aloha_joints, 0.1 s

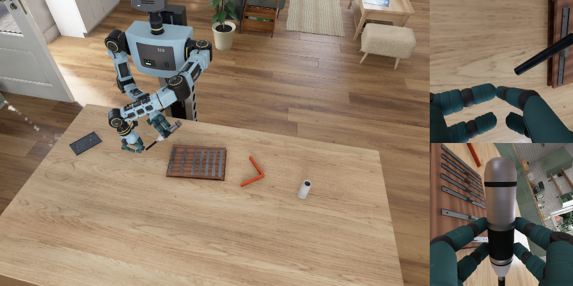R joints -1 6 -46 117 6 -35 25, 425 133 143, 64 73 -24, 48 -14 86, 26, tips 18 -21 131, 19 21 130, -19 21 130, -19 -21 130. L joints 87 -3 -102 54 86 -91 -35, 532 17 94, 1 26 -96, 5 96 26, 0, tips 1 0 132, 19 -13 105, -19 -13 106, -19 13 106. Torso joints 659. Base. Camera 1262 575 1166, -62 -15 -77, -22 97 -1
[1.515, -0.055, -1.785, 0.940, 1.495, -1.582, -0.613, 0.00, 0.001, 0.000, 0.132, 0.019, -0.013, 0.105, -0.019, -0.013, 0.106, -0.019, 0.013, 0.106, -0.018, 0.112, -0.810, 2.033, 0.099, -0.603, 0.442, 0.23, 0.018, -0.021, 0.131, 0.019, 0.021, 0.130, -0.019, 0.021, 0.130, -0.019, -0.021, 0.130, 0.659, 0.000, 0.000, 0.000]

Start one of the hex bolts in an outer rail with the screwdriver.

[1.516, -0.053, -1.785, 0.943, 1.495, -1.582, -0.611, 0.00, 0.001, 0.000, 0.132, 0.019, -0.013, 0.105, -0.019, -0.013, 0.106, -0.019, 0.013, 0.106, -0.018, 0.112, -0.811, 2.035, 0.098, -0.604, 0.442, 0.10, 0.018, -0.001, 0.123, 0.018, -0.010, 0.114, -0.020, -0.011, 0.113, -0.019, 0.010, 0.114, 0.660, -0.013, -0.060, 0.000]
